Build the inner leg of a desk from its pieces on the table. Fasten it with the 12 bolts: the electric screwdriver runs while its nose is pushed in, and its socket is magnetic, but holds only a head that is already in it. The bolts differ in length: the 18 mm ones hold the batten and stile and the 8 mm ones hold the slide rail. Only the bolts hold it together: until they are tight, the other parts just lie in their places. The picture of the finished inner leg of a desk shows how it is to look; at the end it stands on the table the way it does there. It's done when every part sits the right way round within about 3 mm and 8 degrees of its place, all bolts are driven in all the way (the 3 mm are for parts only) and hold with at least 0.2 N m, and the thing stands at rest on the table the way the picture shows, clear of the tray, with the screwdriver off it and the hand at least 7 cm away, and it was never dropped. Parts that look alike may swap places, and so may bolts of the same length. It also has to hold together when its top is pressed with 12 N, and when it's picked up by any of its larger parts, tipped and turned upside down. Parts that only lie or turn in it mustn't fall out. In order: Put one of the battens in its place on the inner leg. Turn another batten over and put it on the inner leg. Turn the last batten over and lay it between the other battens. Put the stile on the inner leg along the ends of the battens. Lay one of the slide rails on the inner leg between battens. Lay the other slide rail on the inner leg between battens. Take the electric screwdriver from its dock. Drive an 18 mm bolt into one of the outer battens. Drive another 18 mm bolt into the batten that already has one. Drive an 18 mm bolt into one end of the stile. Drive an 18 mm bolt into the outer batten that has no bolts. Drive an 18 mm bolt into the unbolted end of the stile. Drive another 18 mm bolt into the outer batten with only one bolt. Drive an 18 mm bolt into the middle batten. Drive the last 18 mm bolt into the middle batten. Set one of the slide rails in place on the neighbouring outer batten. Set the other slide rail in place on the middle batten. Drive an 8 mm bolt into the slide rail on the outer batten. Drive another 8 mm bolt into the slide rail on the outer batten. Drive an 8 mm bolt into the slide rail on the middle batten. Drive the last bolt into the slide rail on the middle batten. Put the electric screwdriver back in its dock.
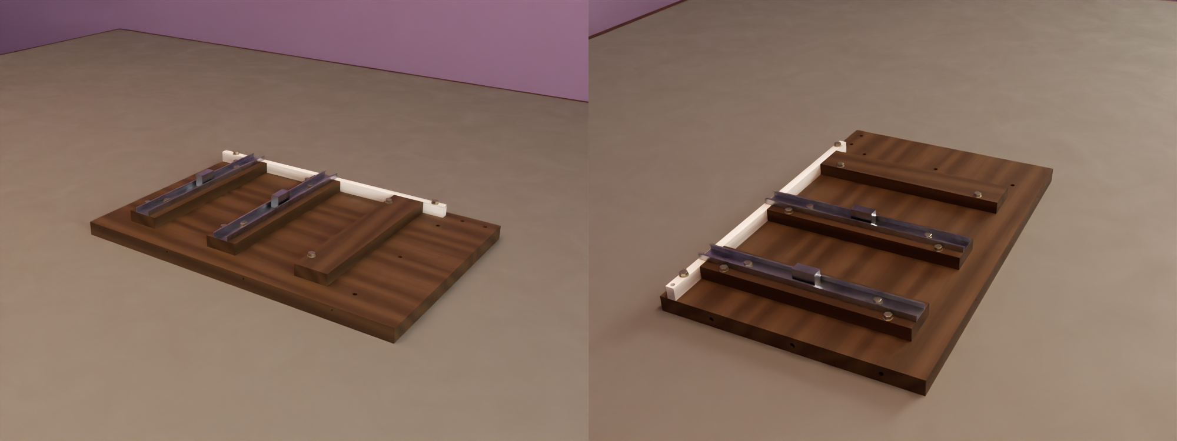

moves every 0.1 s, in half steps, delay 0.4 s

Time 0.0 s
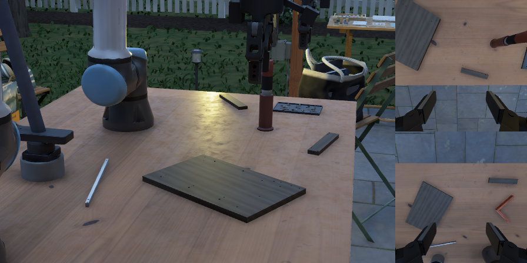C517 R531559522500600500476500403085 L569566636500600501525499597085

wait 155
R500504496500504500500
R502510488500508500500
R502524473500518500500
R502538458500530500500
R502548445500540500500
R502554438500546500500
R502560434500550500500
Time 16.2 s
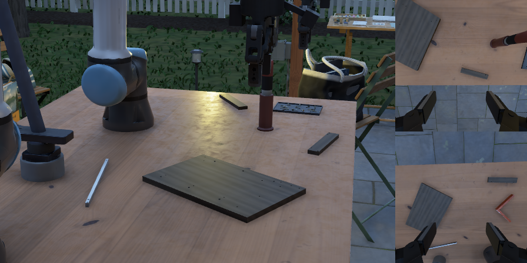C517 R531560520500600500471500404085 L569566636500600500525500597085

R502564429500552500500
R502564429497550499500
R502564428497550499500
R502562428499552498500
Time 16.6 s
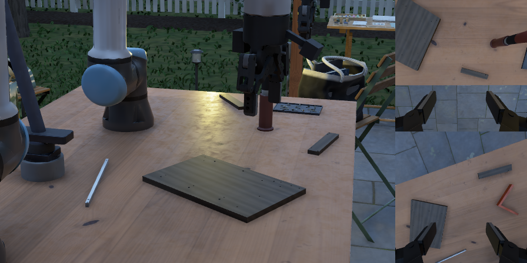C517 R531571508500600500443500418085 L569566636500600500525500597085

R502562428499552498500
R504562429498550501500
R505560430498550501500
R505562430497550499500
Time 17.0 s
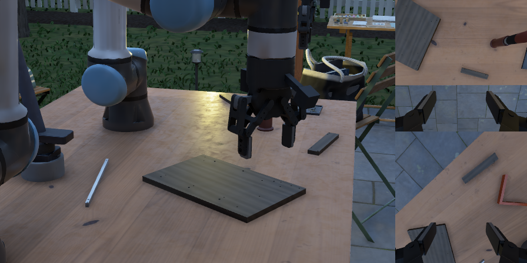C517 R532585493500600500416500445085 L569566636500600500525500597085

R504562433499550498500
R501562436499550498500
R500560439498548501500
R502550443498540501500
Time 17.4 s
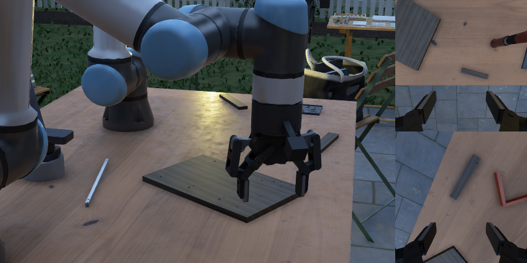C517 R533598477500600500402500481085 L569566636500600500525500597085

R504538453499532498500
R502524469499520498500
R500510485497510499500
R500502496
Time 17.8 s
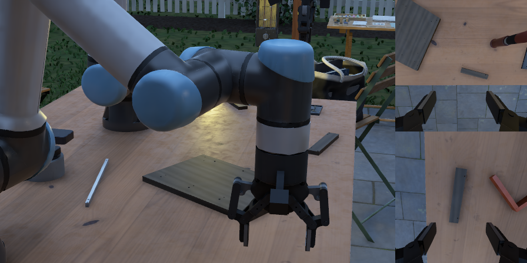C517 R534612463499600500402499518085 L569566636500600500525500597085

hold
R500500500500500500500
hold
hold
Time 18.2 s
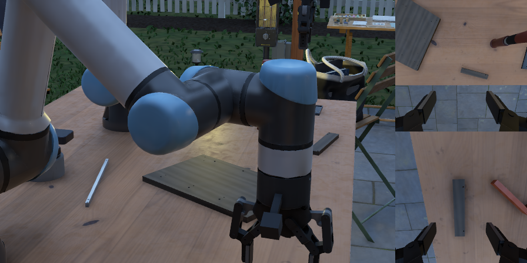C517 R534616457500600500405500531085 L569566636500600500525500597085

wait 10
R500502500500500500463
R500508500
R503520501
R505538502500498500500
R505550502
R504548500500498500500
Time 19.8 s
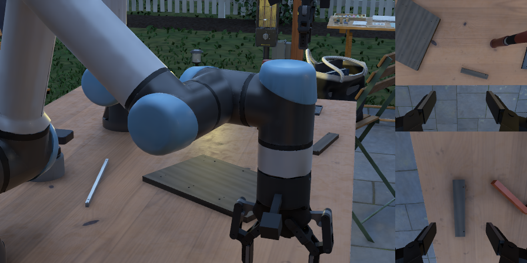C517 R534616457500600500405500531078 L569566636500600501525500597085

R504538500
R502532499
R500524500
R500516500
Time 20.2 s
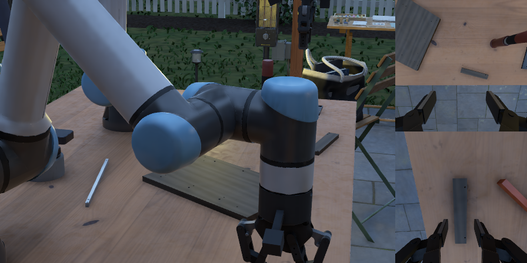C517 R535624457500600500405500531048 L569566636500600501525499597085

R498510501
hold
hold
hold
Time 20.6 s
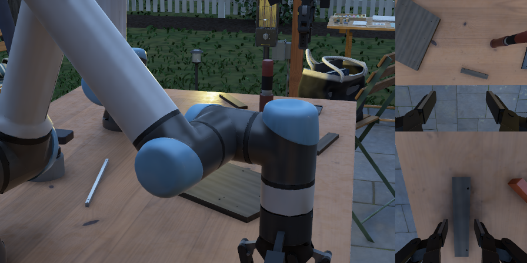C517 R535631457500600500405500530048 L569566636500600501525499597085

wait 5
R500500500500500500467
hold
hold
hold
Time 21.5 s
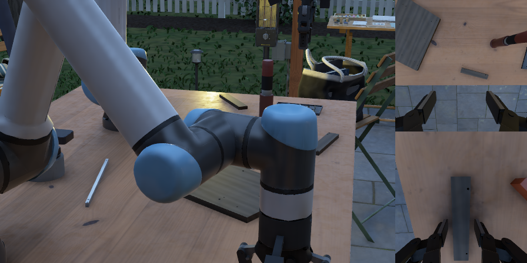C517 R535632457500600500405500530048 L569566636500600501525499597085

hold
hold
hold
hold
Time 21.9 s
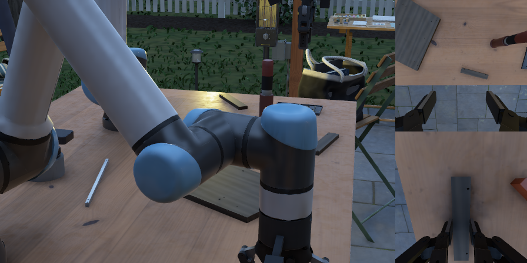C517 R535632457500600500405500530029 L569566636500600501525500597085

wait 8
R500498500
R500494500
R500478500
R500462500
R500450504
R501446513
R501452532500504500500
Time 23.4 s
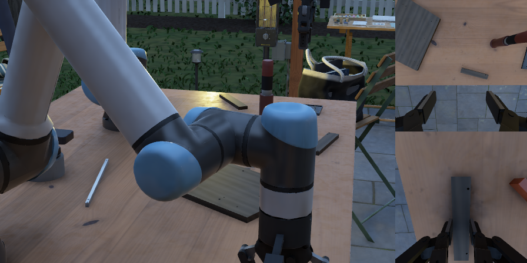C517 R535631457500600500405500530029 L569566636500600501525499597085

R500466556500508500500
R499482574501510502500
R500490587501512502500
R499496594502512499500
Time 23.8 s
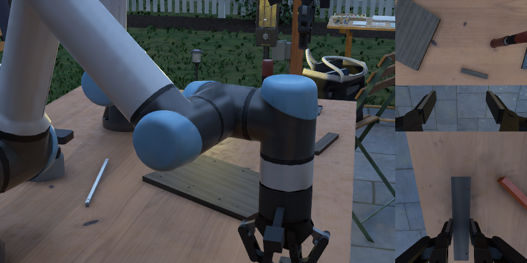C517 R535620460500600499405501530029 L569566636500600501525499597085

R500500596502512499500
R500502596502514499500
R500500598500514500500
R502500597500512500500
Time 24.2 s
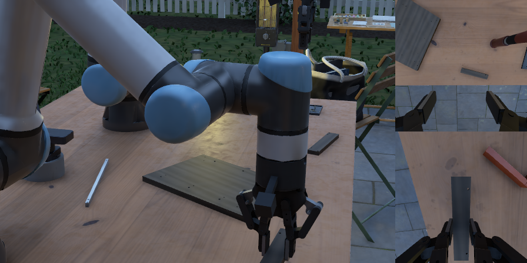C517 R535616477500600499408500538029 L569566636500600501525499597085

R503500599502512499500
R501498600502512499500
R502498601502514499500
R502498597503514501500
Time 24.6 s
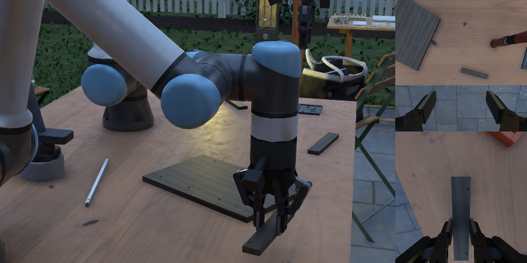C517 R535617498500600499412500547029 L569566636500600501525499597085

R500500596503512501500
R502498595502512499500
R504496596500512500500
R505496598500512500500
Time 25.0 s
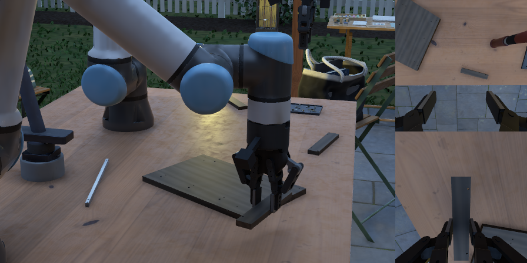C517 R535616520500600499417500556029 L569566636500600501525499597085

R504500596502512499500
R501506589502512499500
R501512578502510499500
R501518563
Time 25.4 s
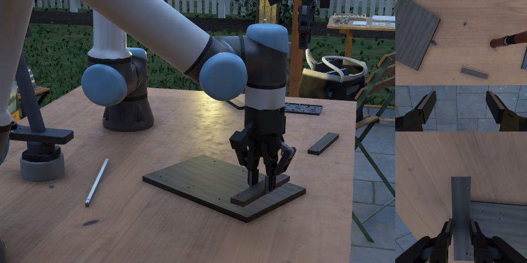C517 R535616541499600499423500563029 L569566636500600501525499597085

R502522545502502499500
R501518528
R499510513
R500504504
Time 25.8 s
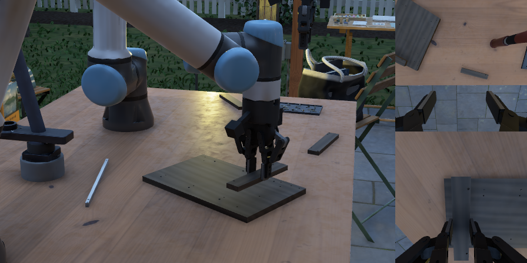C517 R536618559499600500428500569029 L569566636500600501525499597085

R500502500
hold
hold
hold
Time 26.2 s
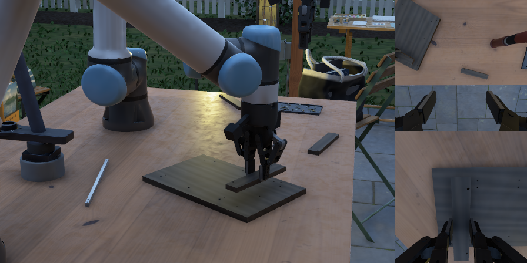C517 R536621564500600500428500570029 L569566636500600501525499597085

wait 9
R497502503
R494506507
R488512514
R482518519
R484520518
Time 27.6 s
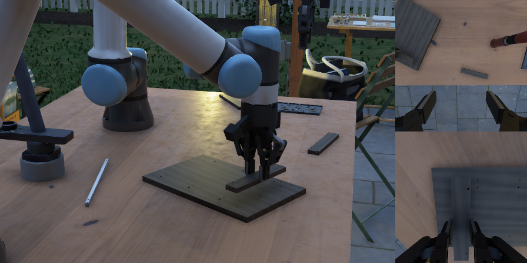C517 R536621564500600500428500570029 L569566636500600501525500597085

R488520512
R494516507
R497512503
hold
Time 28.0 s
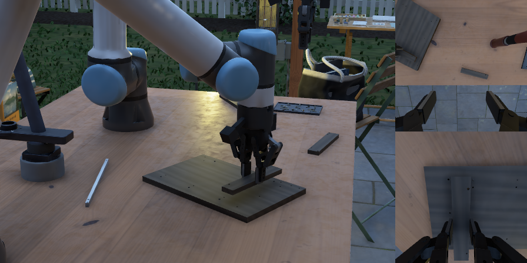C517 R533623567500600500428500570029 L569566636500600501525499597085

hold
hold
hold
hold
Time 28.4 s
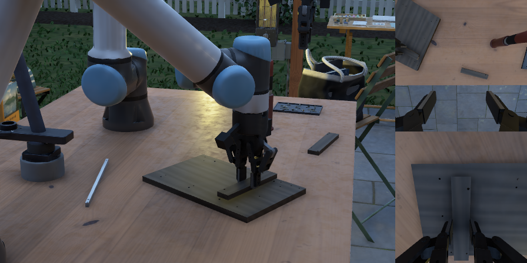C517 R532627569500600500428500570029 L569566636500600501525499597085

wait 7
R500502500
R500504500
R500504500
R500506500
R500506500
R500506500
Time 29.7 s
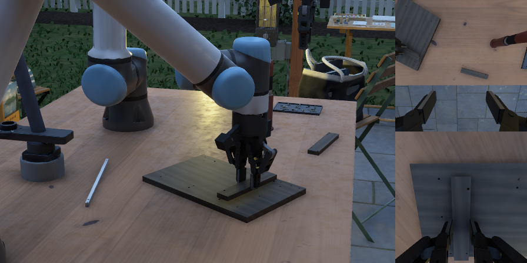C517 R531627569500600500428500570029 L569566636500600501525499597085

R500504500
hold
hold
R500504500
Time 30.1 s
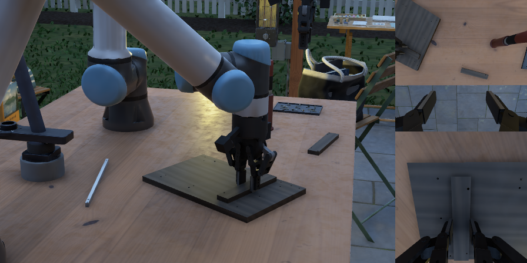C517 R531629569500600500428500570029 L569566636500600501525499597085

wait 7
R500504500502500499517
hold
hold
R500500500500500500500
hold
hold
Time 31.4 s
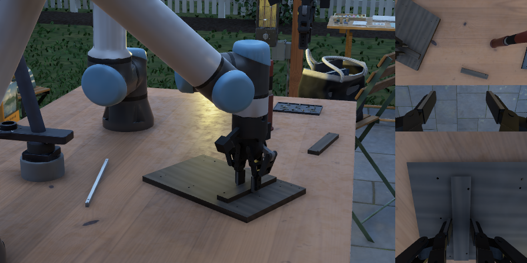C517 R531629569500600500428500569047 L569566636500600501525499597085

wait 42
R500496500 L501504502500498500500
R500492500 L503510503500494500500
R500478500 L509524507500482500500
R499464498 L516542513500468500500
R498454486 L521560519500456500500
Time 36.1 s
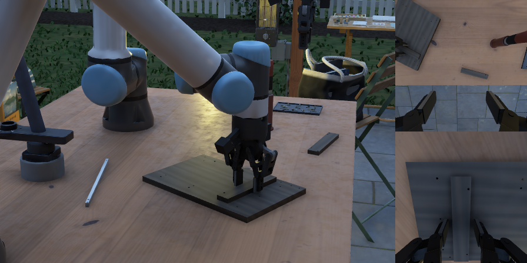C517 R531629569500600500428500569046 L569566636500600501524499597085

R494452470 L525574524500446500500
R489458448 L529584527500440500500
R483468429 L530588529499438498500
R478474414 L532586528501436497500
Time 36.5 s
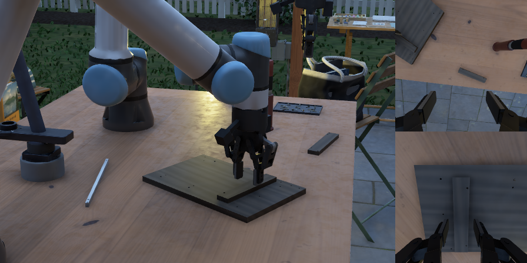C517 R531623569500600501428500569046 L572572638500600501507499600085

R475476406 L532584530501436497500
R475478406 L532580528499440498500
R477480405 L531580526499440498500
R476480404 L527572523502444499500
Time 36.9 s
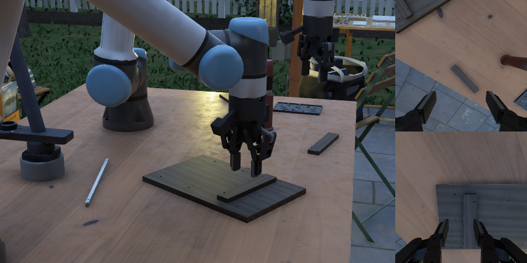C517 R528615556500600501428500569046 L578591644499600500462500593085

R475478402 L523562518502454499500
R475476402 L516542513499468498500
R475476402 L508524508499482498500
R477478405 L503506503
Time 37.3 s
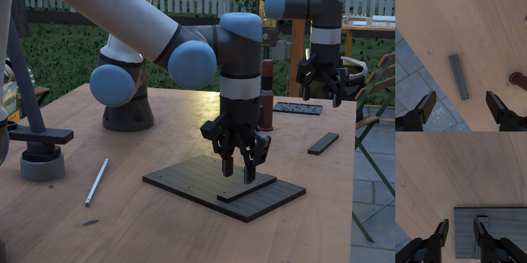C517 R523610535500600501428499569046 L585608650499600500425499566085

R476480408 L503502501
R479484420
R483486435 L500500500
R488488457
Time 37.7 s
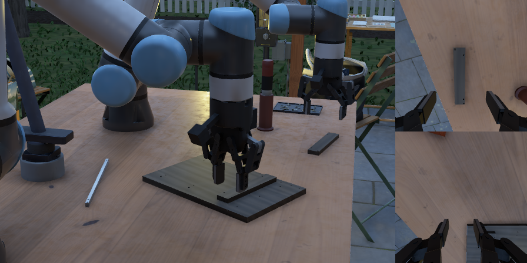C517 R518605514501600501428500569046 L588616652499600500413499549085

R492492475
R498496490
R501500497498500501500
hold
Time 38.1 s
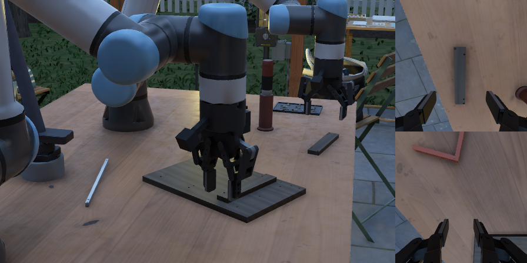C517 R514602498500600501428500570046 L588616653500600500413500550085

R500500500
hold
hold
hold
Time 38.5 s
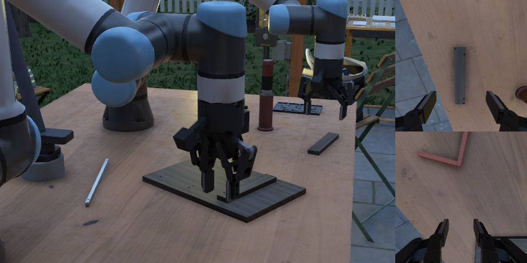C517 R513601496500600500428500570046 L588616652500600500413500550085

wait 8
L501504502500500500463
L505510507
L512524517
L518538527
L520546531
L516546528
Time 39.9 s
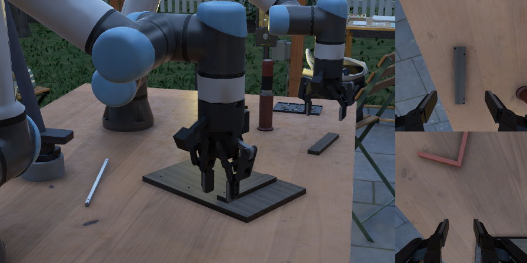C517 R513601496500600500428500570046 L588617653500600500413500550069

L510542519
L506534508
L503524501
L502516499
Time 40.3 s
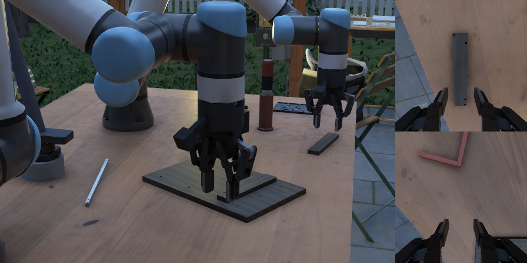C517 R513601496500600500428500570046 L592625658500600500413499550048

L499510498
hold
L500500500
hold
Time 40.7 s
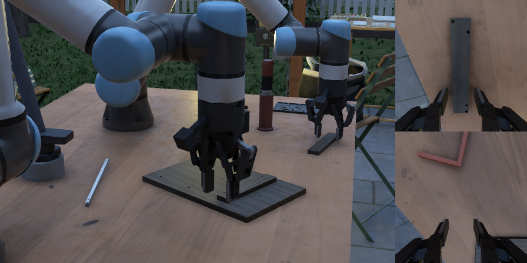C517 R513601496500600500428500570046 L593632660500600500413499550048

hold
hold
hold
hold
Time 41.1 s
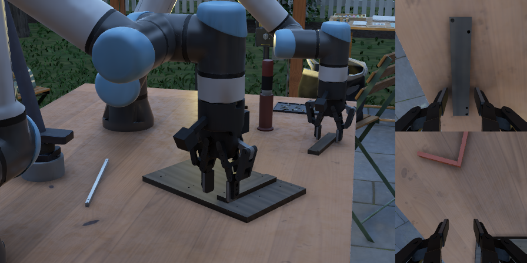C517 R513601496500600500428500570046 L593632660500600500413500550048

L500500500500500500467
hold
hold
hold
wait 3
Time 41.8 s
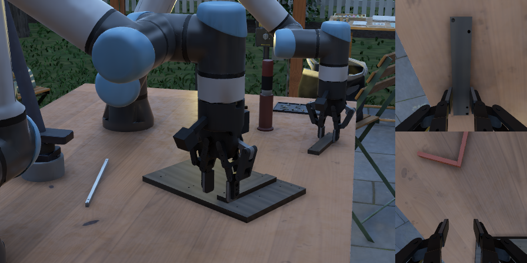C517 R513601496500600500428500570046 L593632660500600500413500550029

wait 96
R499500503500500500514
R499498507501498497500 L500496500
R498494516502496490500 L500488500
R498486536507492480500 L502470499
R497478560510488467500 L501454497
R497472580512484456500 L499438498
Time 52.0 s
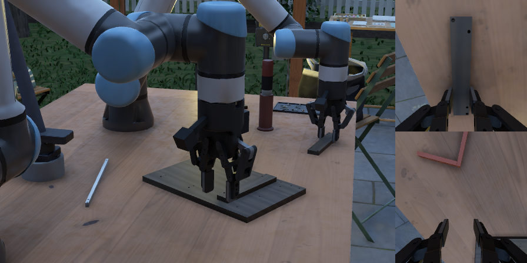C517 R513601497500600500428500569056 L593632660500600500413500550029

R498470592515480448500 L496432495499504503500
R498470597513478444500 L490430482498510510500
R497468604512478441500 L480432469494518516500
R497466604511480439500 L467438453489528524500
